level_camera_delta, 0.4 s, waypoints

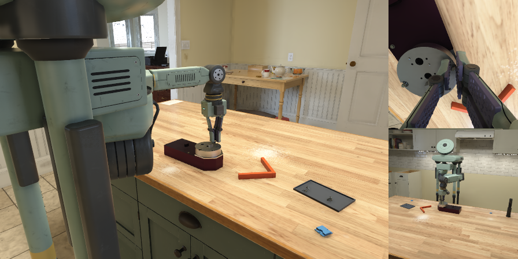R 76 364 983, 3 100 -2, 90 -1 44, 8. Base. Camera 1222, 0 32 95, 100 1 0

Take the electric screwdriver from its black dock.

R500501500500500500512 B500500500
